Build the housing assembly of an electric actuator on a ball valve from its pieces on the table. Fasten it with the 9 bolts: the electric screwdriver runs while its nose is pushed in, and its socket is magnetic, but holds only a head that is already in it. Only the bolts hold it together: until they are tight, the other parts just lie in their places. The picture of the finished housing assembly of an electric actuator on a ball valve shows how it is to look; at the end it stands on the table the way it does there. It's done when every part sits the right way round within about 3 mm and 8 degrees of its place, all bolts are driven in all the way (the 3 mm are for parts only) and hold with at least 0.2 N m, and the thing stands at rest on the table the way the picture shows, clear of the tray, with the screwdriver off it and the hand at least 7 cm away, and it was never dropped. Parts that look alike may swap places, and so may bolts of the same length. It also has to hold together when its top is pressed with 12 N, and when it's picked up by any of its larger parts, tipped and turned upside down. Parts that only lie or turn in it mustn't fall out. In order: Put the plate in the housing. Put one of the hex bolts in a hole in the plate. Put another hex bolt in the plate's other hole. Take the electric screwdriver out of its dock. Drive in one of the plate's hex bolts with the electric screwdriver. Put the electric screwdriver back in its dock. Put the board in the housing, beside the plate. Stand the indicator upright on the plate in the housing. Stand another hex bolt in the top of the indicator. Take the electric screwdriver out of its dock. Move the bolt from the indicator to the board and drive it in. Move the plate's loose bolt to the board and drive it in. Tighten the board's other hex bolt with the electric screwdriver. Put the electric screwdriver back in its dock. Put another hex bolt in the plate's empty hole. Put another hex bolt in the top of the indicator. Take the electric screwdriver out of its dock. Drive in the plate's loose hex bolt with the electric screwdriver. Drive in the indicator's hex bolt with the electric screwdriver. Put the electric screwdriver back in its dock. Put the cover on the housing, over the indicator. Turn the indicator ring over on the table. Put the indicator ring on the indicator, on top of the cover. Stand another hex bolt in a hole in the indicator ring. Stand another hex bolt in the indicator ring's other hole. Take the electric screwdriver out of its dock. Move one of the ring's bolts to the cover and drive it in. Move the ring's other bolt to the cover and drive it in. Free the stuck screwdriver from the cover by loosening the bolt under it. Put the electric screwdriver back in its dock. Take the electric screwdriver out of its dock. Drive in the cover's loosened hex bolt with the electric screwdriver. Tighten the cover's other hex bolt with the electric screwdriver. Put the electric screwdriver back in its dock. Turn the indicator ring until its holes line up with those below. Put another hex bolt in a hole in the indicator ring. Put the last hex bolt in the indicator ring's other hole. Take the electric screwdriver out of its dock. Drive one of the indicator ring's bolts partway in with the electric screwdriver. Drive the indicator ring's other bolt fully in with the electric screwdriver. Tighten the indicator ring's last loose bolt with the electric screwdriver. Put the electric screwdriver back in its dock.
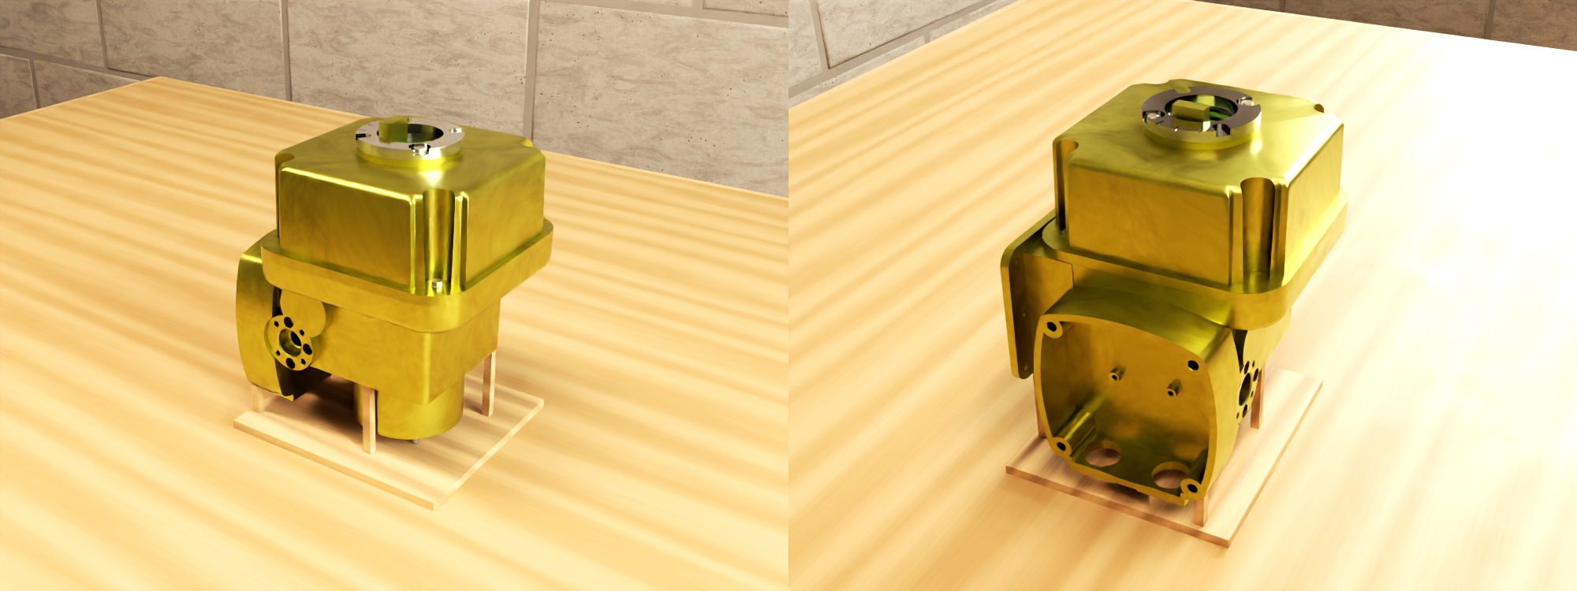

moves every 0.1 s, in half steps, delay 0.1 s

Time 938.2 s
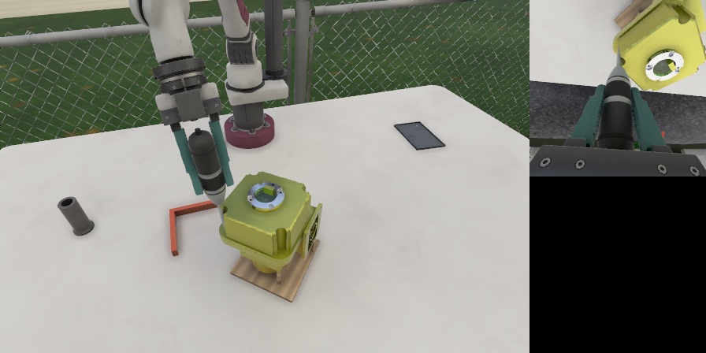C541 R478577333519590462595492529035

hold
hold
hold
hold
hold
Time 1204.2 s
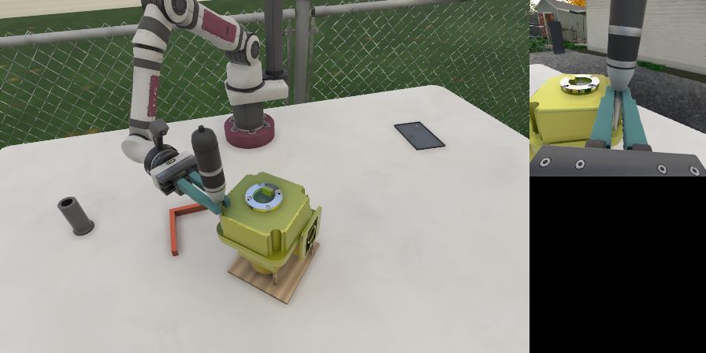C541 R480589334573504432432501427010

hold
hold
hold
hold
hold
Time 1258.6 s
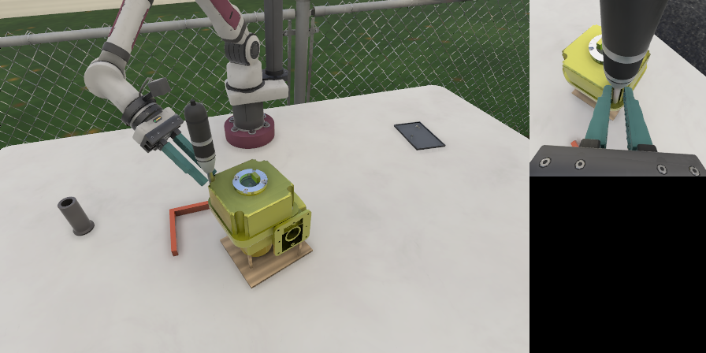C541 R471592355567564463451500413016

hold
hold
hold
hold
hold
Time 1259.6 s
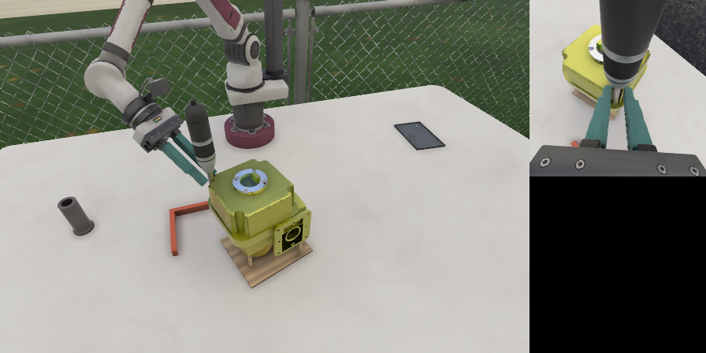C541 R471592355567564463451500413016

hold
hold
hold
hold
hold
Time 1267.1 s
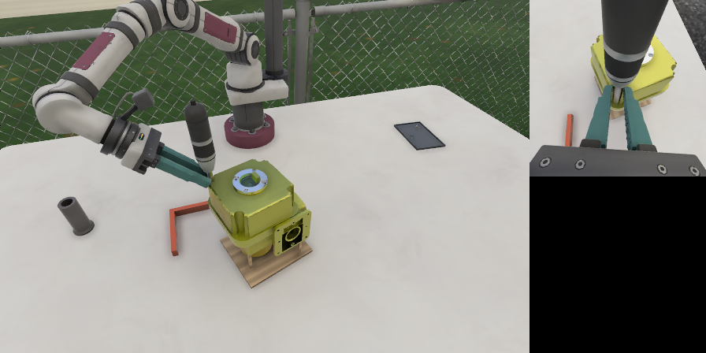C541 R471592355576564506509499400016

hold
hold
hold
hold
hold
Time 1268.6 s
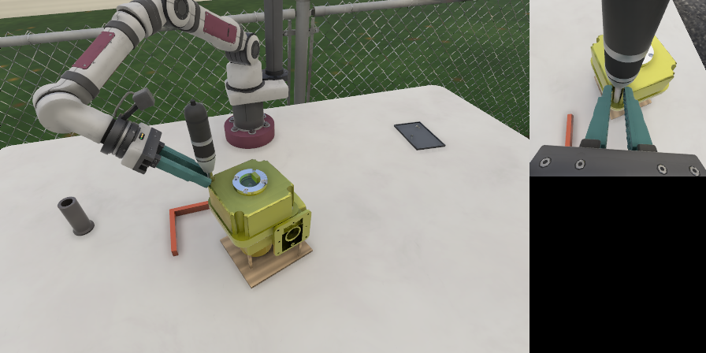C541 R471592355576564506509499400016

hold
hold
hold
hold
hold
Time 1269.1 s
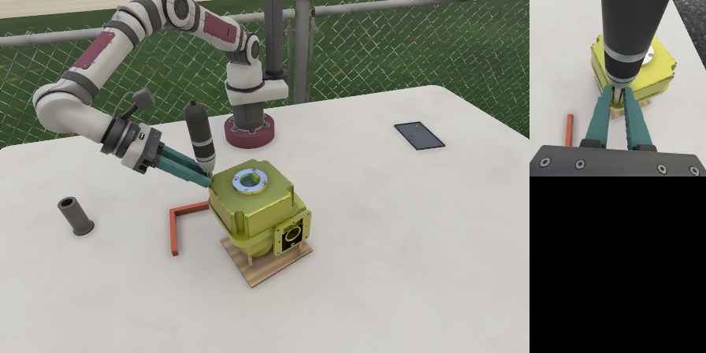C541 R471592355576564506509499400016

hold
hold
hold
hold
hold
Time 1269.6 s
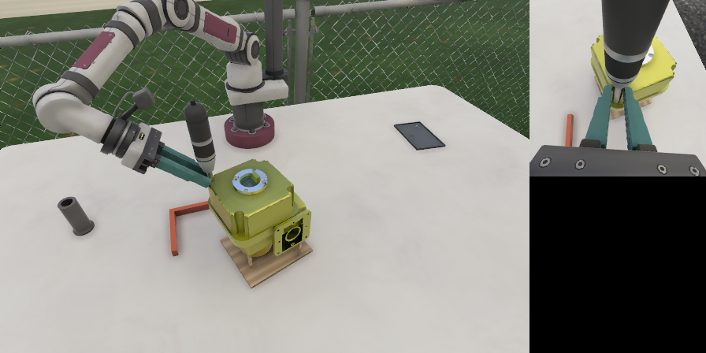C541 R471592355576564506509499400016

hold
hold
hold
hold
hold
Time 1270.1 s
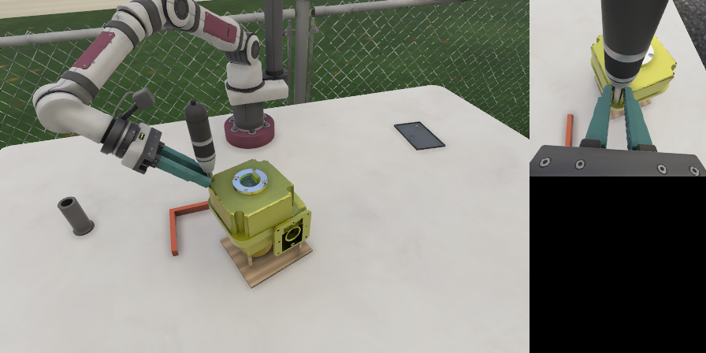C541 R471592355576564506509499400016

hold
hold
hold
hold
hold
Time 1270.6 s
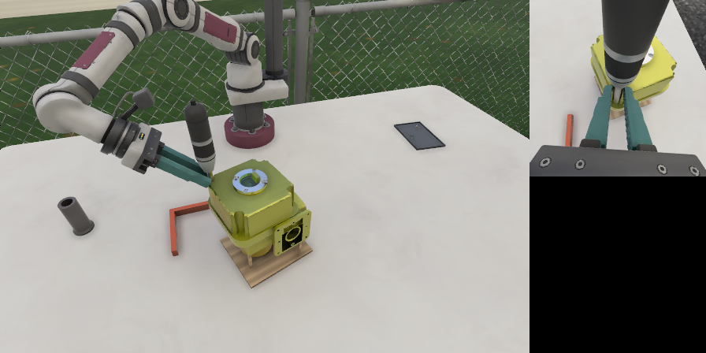C541 R471592355576564506509499400016

hold
hold
R500500500
R495496498
R486488499
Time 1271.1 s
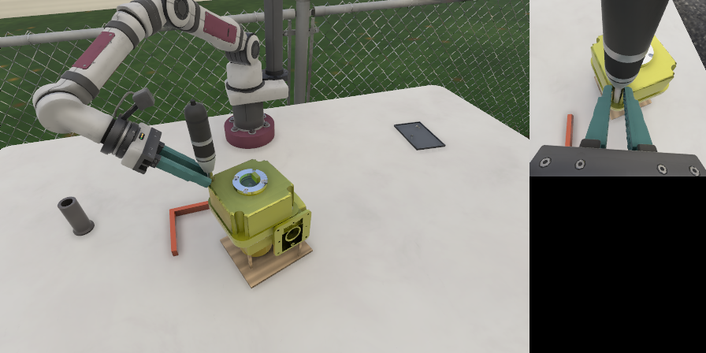C541 R470591355576564506509499400016

R477480499
R469474501496498500500
R463468504492494502540
R462462518485484506500
R462458534475474509500
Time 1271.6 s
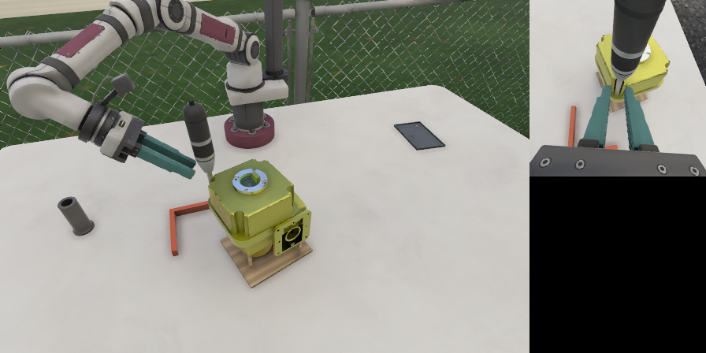C541 R462584357575566506514494401033

R469460551466466514500
R479462566459460517500
R498472572458460523500
R520484571460466526500
R540496558464470531500
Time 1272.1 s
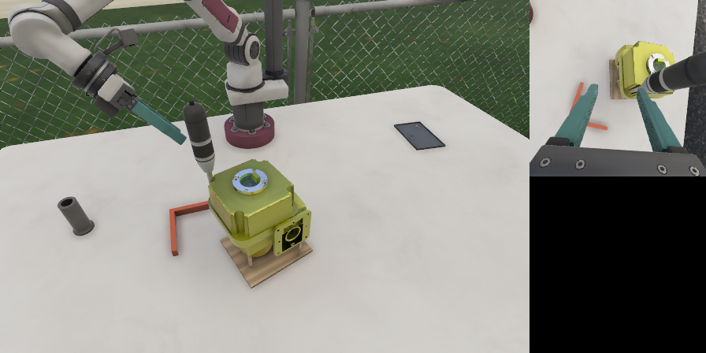C541 R459576372560580501546466418056

R552502545467470536500
R555506527474464541500
R554506512481458544500
R544502501486452546500
R533498494493448545500
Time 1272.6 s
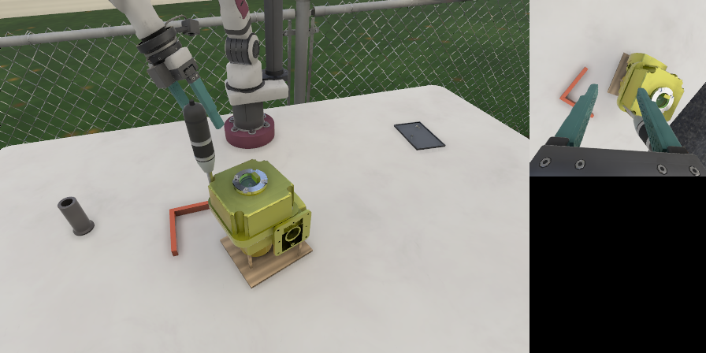C541 R472577379528596496581474447056

R521496489497450540500
R512494484497458533500
R505496479499470523500
R501498477500482513500
R497498477500492504500
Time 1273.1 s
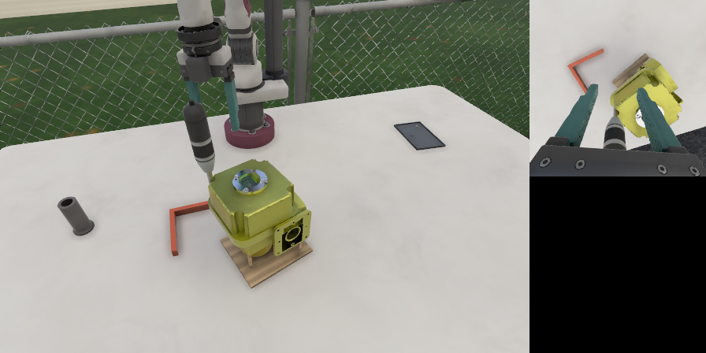C541 R475576374502600499597498477056

R496500480
R496500484
R497500490
R500498496
hold
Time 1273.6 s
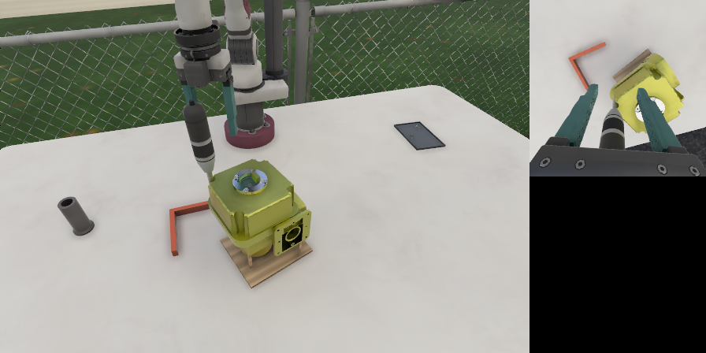C541 R475576371502600499598498478056

hold
hold
hold
hold
hold
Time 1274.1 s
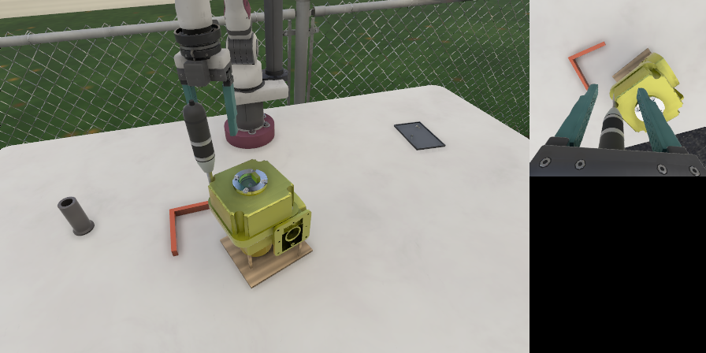C541 R475576371502600499598498478056

hold
hold
hold
hold
hold
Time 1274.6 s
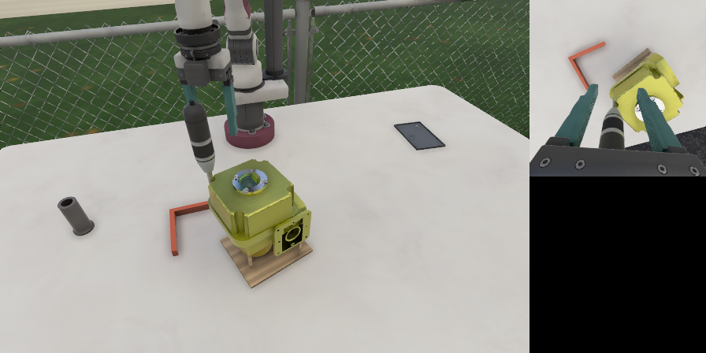C541 R475576371502600499598498478056

hold
hold
hold
hold
hold
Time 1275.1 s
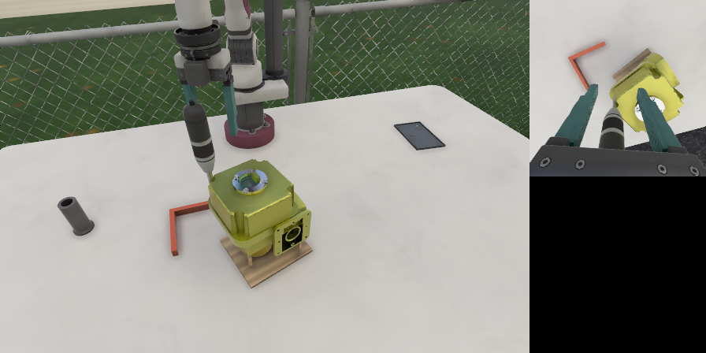C541 R475576371502600499598498478056

hold
hold
hold
hold
hold
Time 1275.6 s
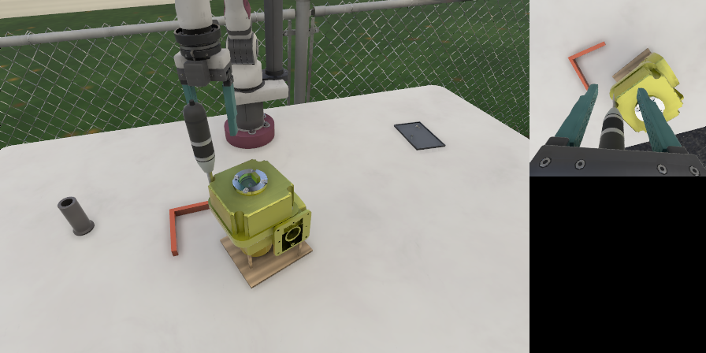C541 R475576371502600499598498478056

hold
hold
hold
hold
hold
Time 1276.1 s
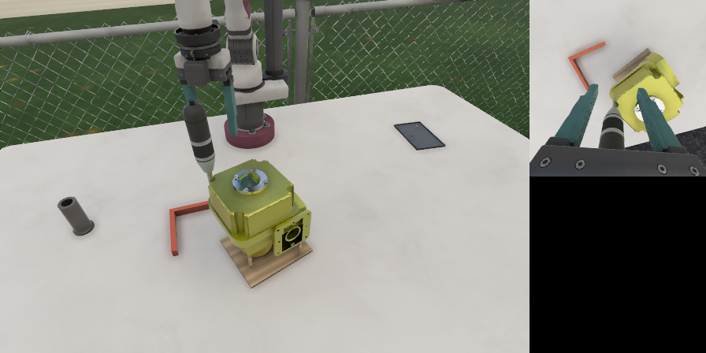C541 R475576371502600499598498478056

hold
hold
hold
hold
hold
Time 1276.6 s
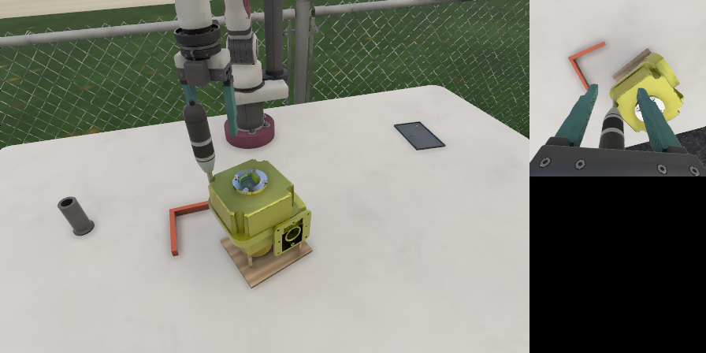C541 R475576371502600499598498478056

hold
hold
hold
hold
hold
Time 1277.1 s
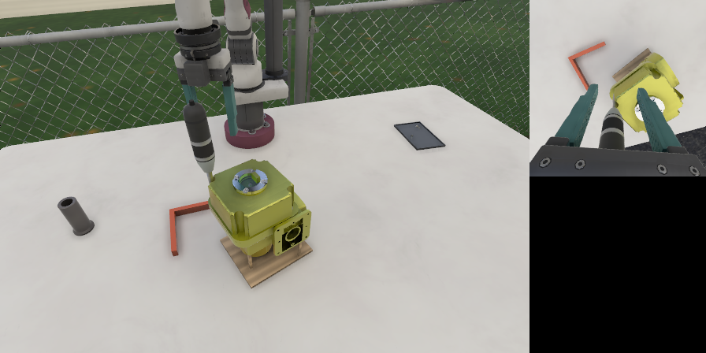C541 R475576371502600499598498478056

hold
hold
hold
hold
hold
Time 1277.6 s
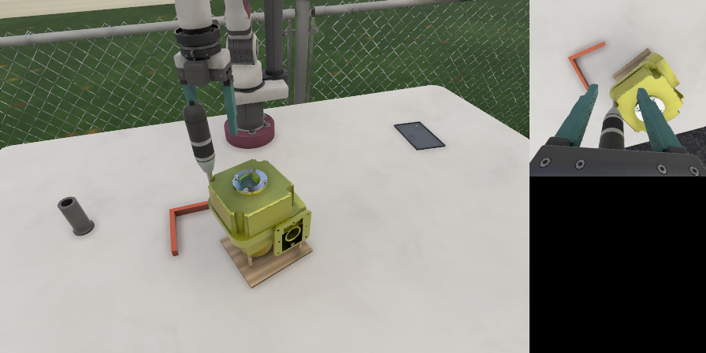C541 R475576371502600499598498478056

hold
hold
hold
hold
hold
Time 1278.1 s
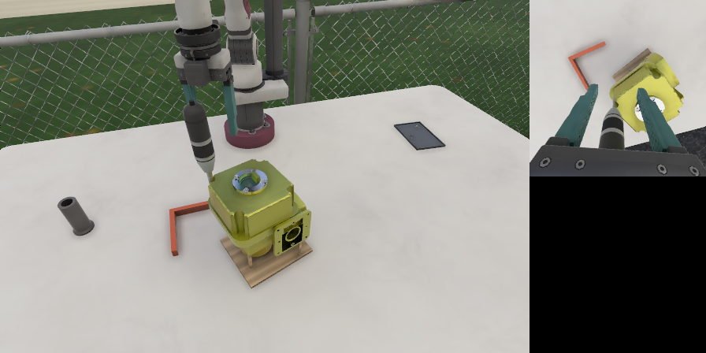C541 R475576371502600499598498478056

hold
hold
hold
hold
hold
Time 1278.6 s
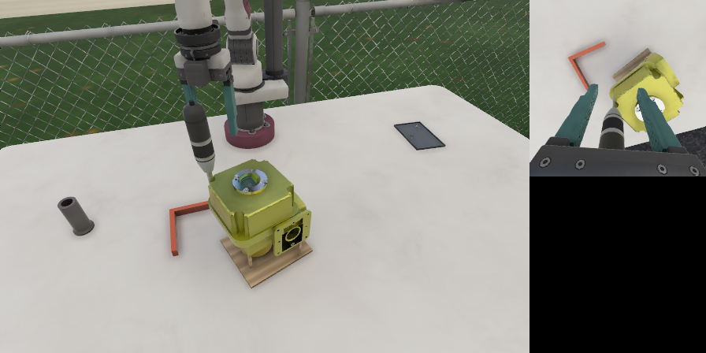C541 R475576371502600499598498478056

hold
hold
hold
hold
hold
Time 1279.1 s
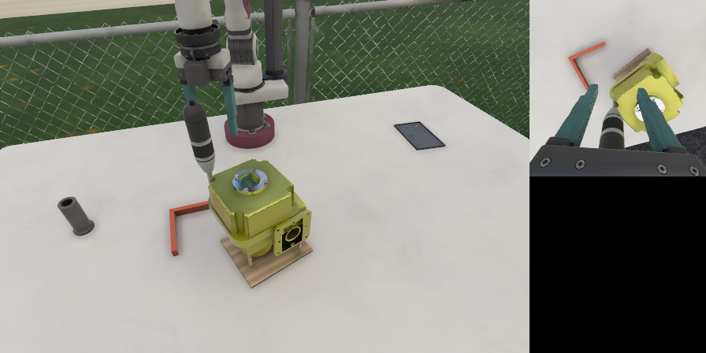C541 R475576371502600499598498478056

hold
hold
hold
hold
R499500498
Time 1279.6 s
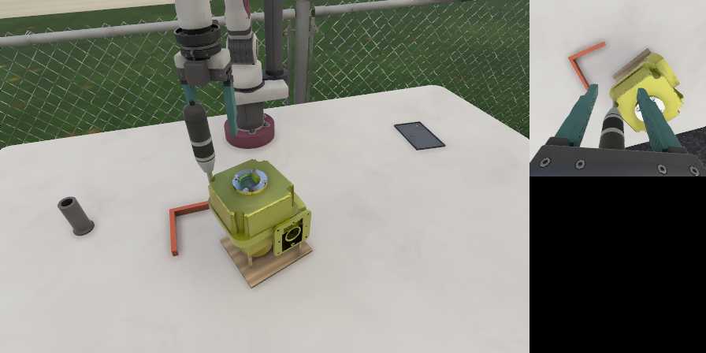C541 R475576371502600499598498478056

R498500496
R497500495
R498502492
R497502490
R497500490
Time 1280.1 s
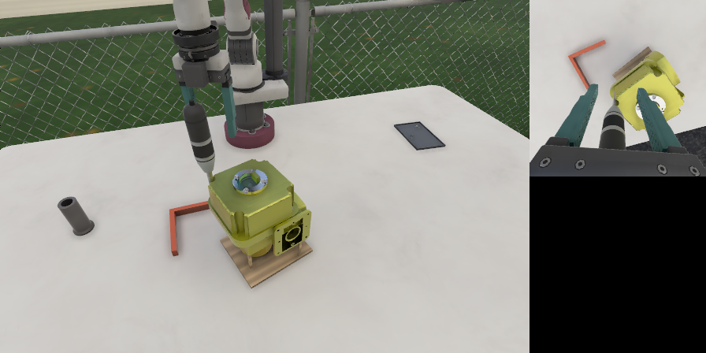C541 R474576369502600499598498478056

R499498489
R498498488
R498498488
R498500488
R498500488
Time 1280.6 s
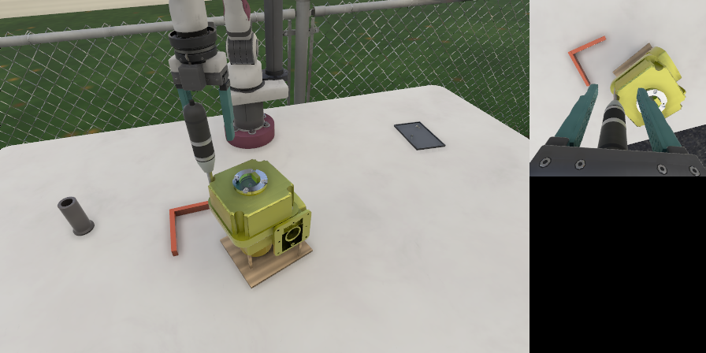C541 R474576366502600499598498479056

R496498488
R496500488
R498500488
R498500488
R499500489
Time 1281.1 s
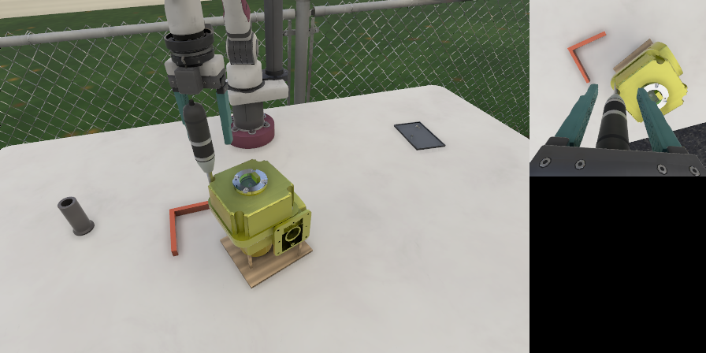C541 R473576363502600499598498478056

R497500490
R496498488
R496498488
R496500488
R496500488
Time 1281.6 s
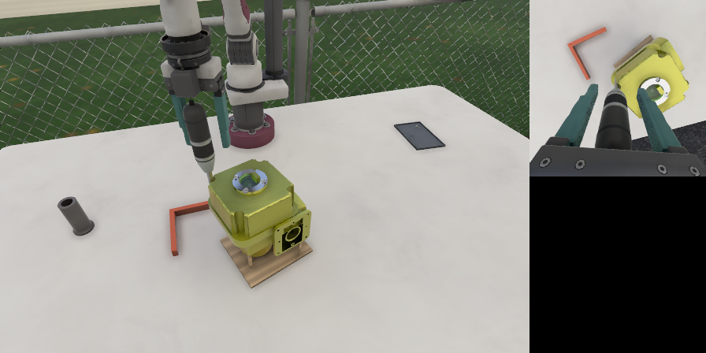C541 R472576360502600499598498479056

R496498488
R496500488
R498502488
R499502489
R497500490
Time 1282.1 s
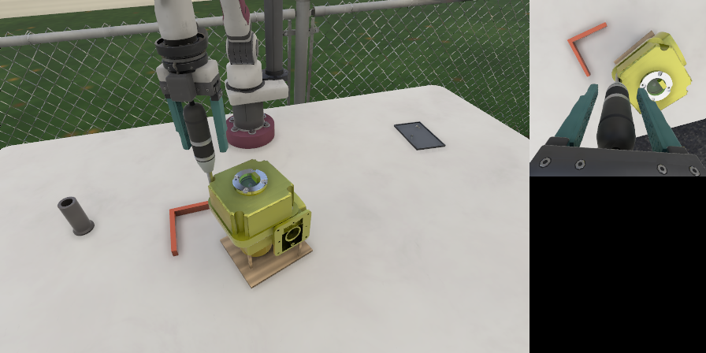C541 R471576357502600499598498478056

R498502492
R499500494
R500500496
R498500496
hold
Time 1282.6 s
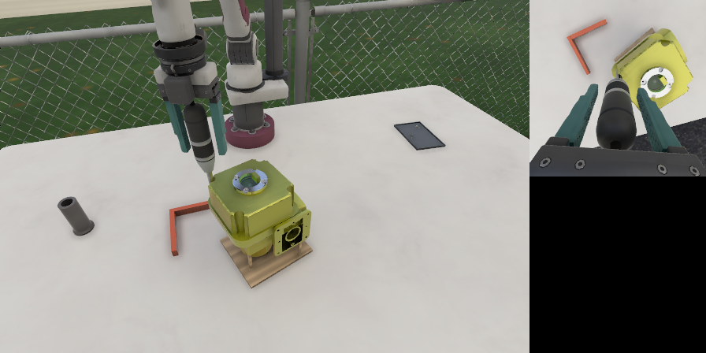C541 R471576356502600499598498479056

hold
hold
hold
hold
hold
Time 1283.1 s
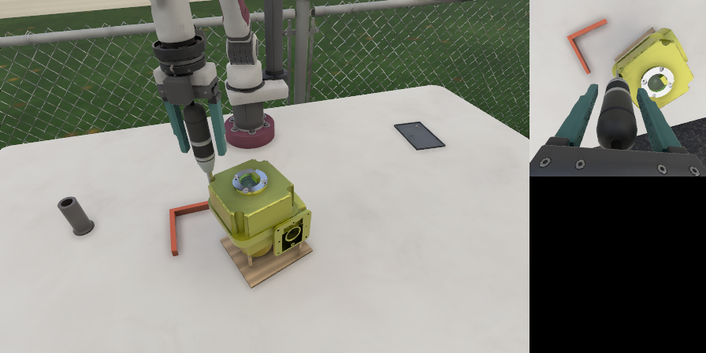C541 R471576355502600499598498479056

hold
hold
hold
hold
R500500500500498500488
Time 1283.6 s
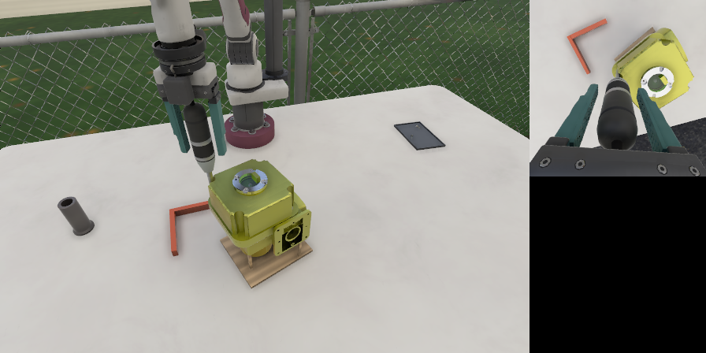C541 R471576355502600499598498479056

hold
hold
hold
hold
hold
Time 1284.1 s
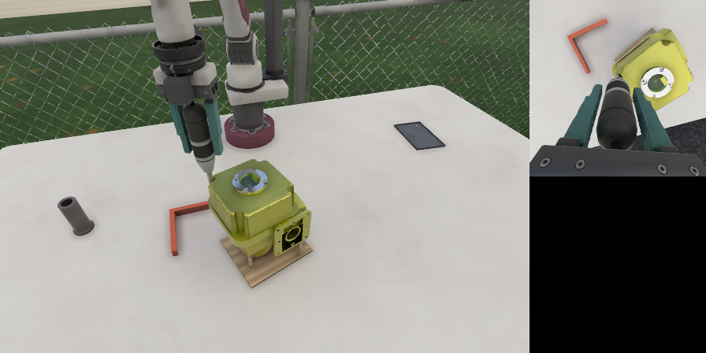C541 R471576355502600499598498479044

R500502500
R500504500
R500506500
hold
R500504500
